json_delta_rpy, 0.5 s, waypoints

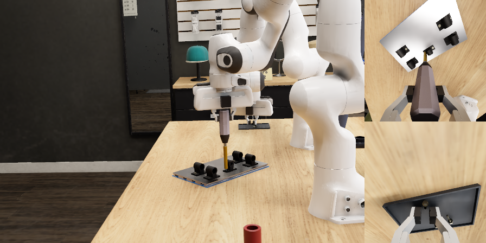R 284 -713 20, 0 1 -100, -97 24 0, 12. L 378 27 206, 0 -1 -100, -97 -24 0, 33. Camera 285 1829 600, 13 -97 -22, -99 -12 -5

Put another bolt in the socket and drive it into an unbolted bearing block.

{"right": {"position": {"x": -0.5, "y": -0.4, "z": -3.8}}, "left": {"position": {"x": 0.0, "y": -0.1, "z": -2.0}, "grip": 0.28}}
